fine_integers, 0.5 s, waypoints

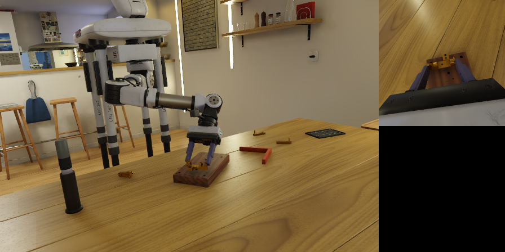R 830 -64 69, 39 -59 -70, -83 -55 1, 64. Base. Camera 1555 -511 399, -84 49 -24, 52 85 -7
82956,-6374,6857,22962,-12244,9492,6357,0,0,0

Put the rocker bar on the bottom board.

83102,-6286,6084,22913,-12206,9538,5362,0,0,0
